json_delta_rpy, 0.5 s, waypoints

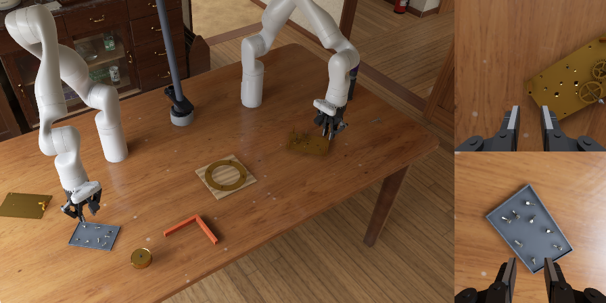R 391 -538 122, 0 0 -100, 23 -97 0, 30. L 516 364 135, 0 0 -100, -99 -15 0, 22. Camera 1343 -610 1194, -61 39 -69, 53 85 0

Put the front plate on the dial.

{"right": {"position": {"x": -0.1, "y": 0.1, "z": 0.3}}, "left": {"position": {"x": 0.9, "y": -1.6, "z": -80.3}, "rotation": {"roll": 0.1, "pitch": -0.2, "yaw": 0.0}, "grip": 0.23}}
